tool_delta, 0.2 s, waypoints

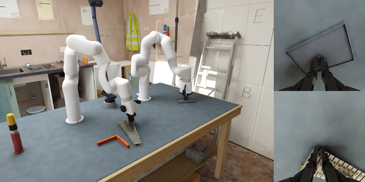R -53 573 1150, 14 98 14, 69 0 -73, 10. L 427 585 1563, 3 100 -2, -92 3 40, 9. Camera 613, -1 31 95, 100 2 0

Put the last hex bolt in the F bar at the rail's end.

R500500499 L499499501500500500491
